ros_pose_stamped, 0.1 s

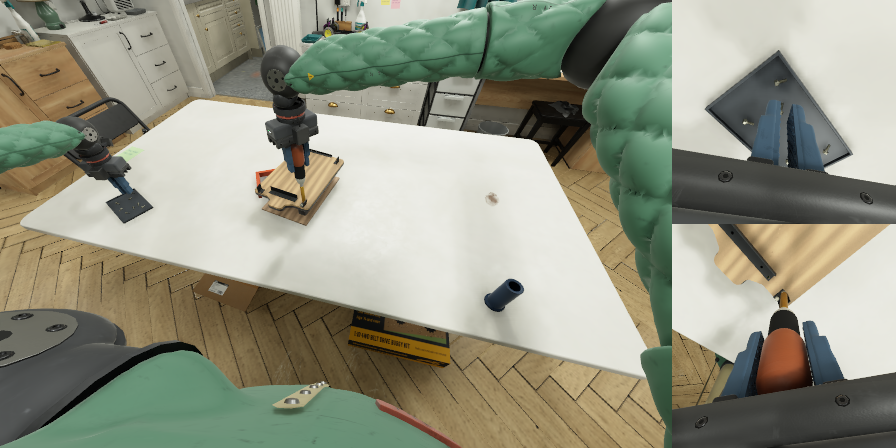R 623 247 226, -1 -2 -100, 79 -62 1, 35. L 575 882 39, 0 0 -100, 26 -97 0, 9. Camera 136 28 604, 63 15 -76, 24 -97 0
right_pose: {position: {x: 0.6227, y: 0.2471, z: 0.2263}, orientation: {x: 0.899, y: 0.438, z: -0.010, w: 0.008}}
right_gripper: {position: 0.0346}
left_pose: {position: {x: 0.5753, y: 0.8816, z: 0.0393}, orientation: {x: 0.992, y: 0.129, z: -0.001, w: 0.000}}
left_gripper: {position: 0.0087}

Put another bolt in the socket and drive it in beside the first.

right_pose: {position: {x: 0.6227, y: 0.2470, z: 0.2254}, orientation: {x: 0.899, y: 0.438, z: -0.010, w: 0.009}}
right_gripper: {position: 0.0000}
left_gripper: {position: 0.0093}
